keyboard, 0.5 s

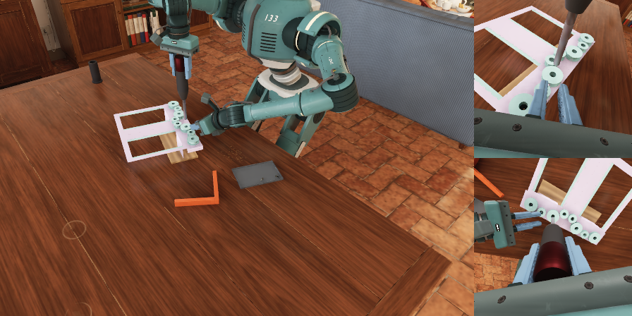R -163 508 1031, 0 100 0, -90 0 44, 38. L -124 685 1001, -66 54 53, 63 0 78, 17. Base. Camera 1554, 1 64 77, 100 -2 0

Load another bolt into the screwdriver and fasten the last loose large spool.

R> x10 L> d85 f1 s61 k14 e1 l16
